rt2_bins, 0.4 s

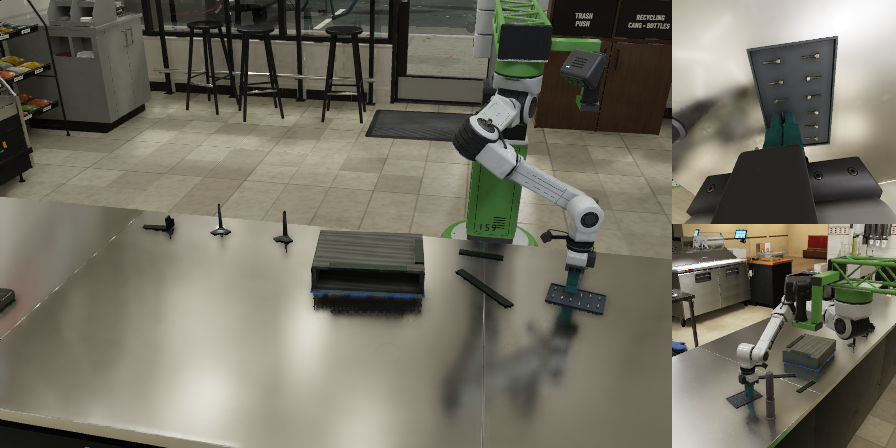R 736 177 25, 0 0 -100, 98 -20 0, 6. Base. Camera 2297 -166 965, -87 -18 -45, -20 98 -1

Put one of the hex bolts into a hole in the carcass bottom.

0 130 127 128 128 128 226 255 128 128 128
